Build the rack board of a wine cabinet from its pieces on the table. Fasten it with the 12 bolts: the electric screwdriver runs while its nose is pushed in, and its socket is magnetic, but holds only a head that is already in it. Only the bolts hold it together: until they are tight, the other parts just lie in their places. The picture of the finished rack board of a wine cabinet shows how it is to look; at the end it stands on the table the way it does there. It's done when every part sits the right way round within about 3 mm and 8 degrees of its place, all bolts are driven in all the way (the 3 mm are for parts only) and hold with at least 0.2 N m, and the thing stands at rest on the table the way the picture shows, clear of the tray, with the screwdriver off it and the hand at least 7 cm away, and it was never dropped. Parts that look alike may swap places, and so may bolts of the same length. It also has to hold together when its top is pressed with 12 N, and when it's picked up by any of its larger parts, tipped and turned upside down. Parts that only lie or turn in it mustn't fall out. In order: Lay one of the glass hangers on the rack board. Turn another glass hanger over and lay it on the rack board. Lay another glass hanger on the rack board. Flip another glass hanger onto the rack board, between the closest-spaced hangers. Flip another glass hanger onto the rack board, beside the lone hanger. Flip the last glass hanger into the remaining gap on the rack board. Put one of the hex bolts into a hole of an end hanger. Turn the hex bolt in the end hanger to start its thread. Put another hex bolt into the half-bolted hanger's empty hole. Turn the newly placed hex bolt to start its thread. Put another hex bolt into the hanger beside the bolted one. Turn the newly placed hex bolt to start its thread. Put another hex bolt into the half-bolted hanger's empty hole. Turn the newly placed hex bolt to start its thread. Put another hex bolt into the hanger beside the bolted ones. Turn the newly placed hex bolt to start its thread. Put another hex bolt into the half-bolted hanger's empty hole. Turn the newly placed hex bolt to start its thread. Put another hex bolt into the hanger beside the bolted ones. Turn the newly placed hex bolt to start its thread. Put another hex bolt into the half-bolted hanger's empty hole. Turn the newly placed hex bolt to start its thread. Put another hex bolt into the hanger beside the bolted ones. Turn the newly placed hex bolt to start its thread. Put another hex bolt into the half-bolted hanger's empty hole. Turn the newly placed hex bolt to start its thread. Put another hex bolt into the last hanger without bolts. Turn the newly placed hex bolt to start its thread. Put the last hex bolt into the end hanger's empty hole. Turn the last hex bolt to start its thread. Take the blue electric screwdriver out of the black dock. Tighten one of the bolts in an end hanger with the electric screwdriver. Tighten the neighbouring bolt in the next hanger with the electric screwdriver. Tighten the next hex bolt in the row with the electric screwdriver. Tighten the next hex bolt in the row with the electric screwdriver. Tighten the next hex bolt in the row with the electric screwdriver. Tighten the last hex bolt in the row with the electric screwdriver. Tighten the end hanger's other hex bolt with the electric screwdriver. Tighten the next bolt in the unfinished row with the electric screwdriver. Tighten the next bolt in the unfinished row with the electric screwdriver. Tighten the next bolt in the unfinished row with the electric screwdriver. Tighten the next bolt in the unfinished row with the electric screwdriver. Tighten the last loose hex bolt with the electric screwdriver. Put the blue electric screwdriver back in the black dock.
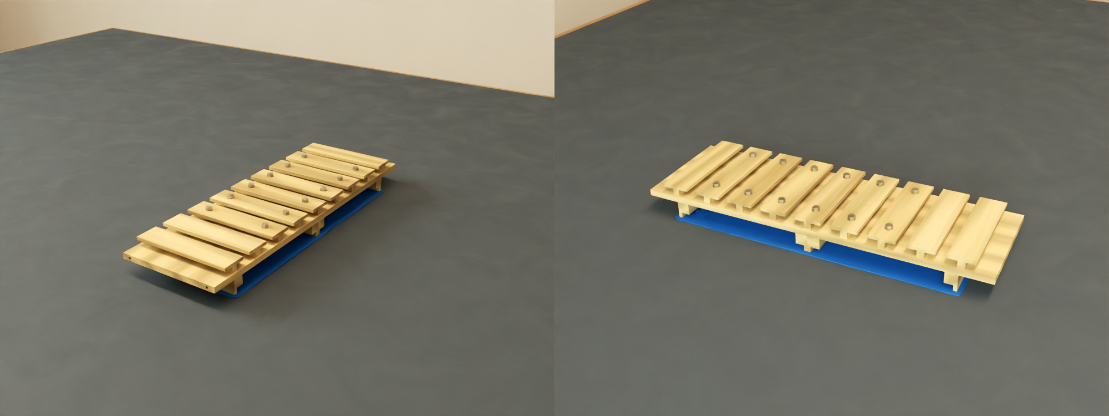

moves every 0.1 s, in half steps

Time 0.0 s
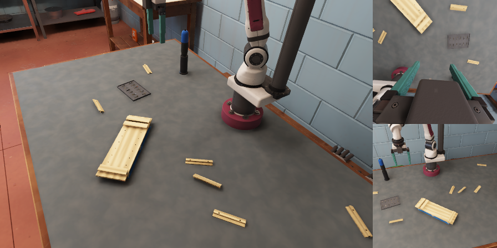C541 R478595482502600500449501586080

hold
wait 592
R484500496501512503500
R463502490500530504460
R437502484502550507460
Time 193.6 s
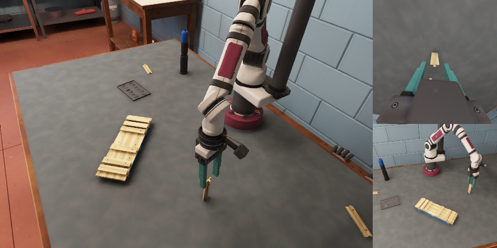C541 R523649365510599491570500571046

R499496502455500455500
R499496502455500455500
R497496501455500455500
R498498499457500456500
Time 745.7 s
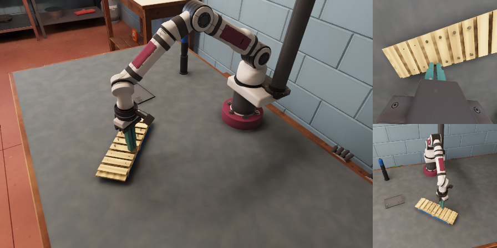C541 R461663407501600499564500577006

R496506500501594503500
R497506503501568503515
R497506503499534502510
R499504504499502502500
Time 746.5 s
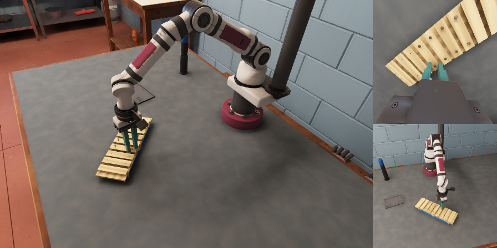C541 R461663407500600498574501567016

R500498500500402500500
R500500500500402500500
R500500500500402500500
R500500500500400500500
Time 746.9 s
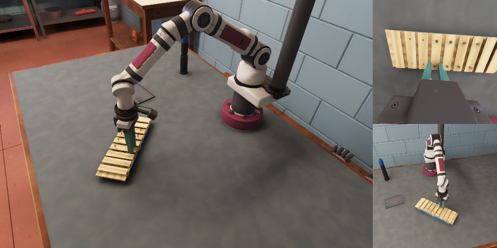C541 R460663407501600499513501599016

R500500500500400500500
R500500500500406500500
R500500500502422501500
R500500500502442501500
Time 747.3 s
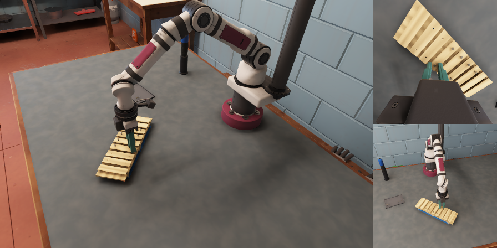C541 R460663407502600500451501587016

R498498499500470500500
R498496499500492500484
R500496500500500500500
R500498500
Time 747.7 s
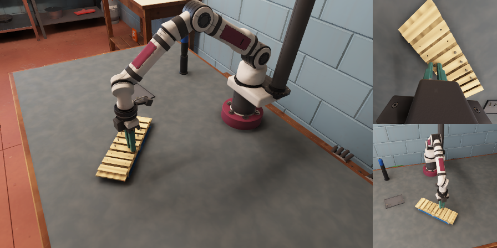C541 R460663407502600501439500580007

hold
hold
R500502500
R502504501500510500500
R500504500500536500500
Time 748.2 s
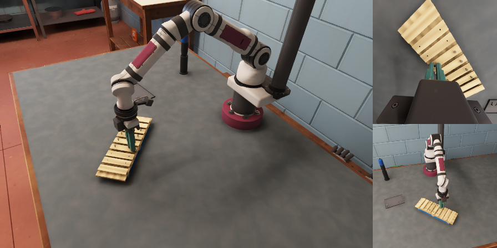C541 R460663407501600500444500583006

R500504500500564500500
R500504500500590500500
R502504501500608500500
R502504501500616500500
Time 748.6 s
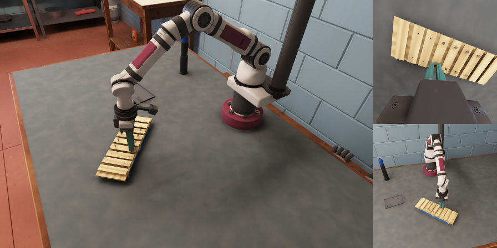C541 R460663407501600500505500600006

R503504499500616500500
R501504498498616499500
R501504498498616499500
R503504499498616499500
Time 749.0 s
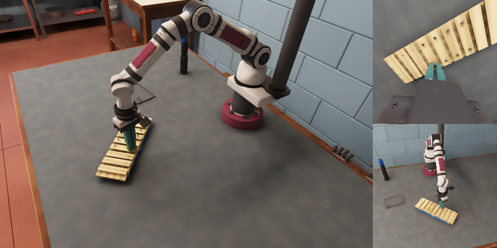C541 R460663407500600499576500565006

R503504499500616500500
R501506498497616501500
R501506498497616501500
R501504498498616499500
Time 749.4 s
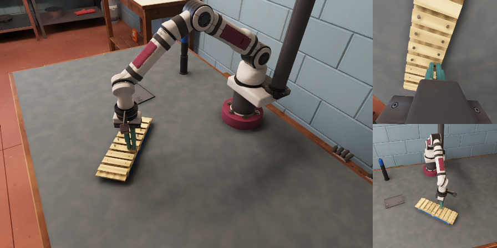C541 R461663407499600499599501489006

R501504496500616500500
R501504496500616500500
R499504497497608501500
R499506497497592501500
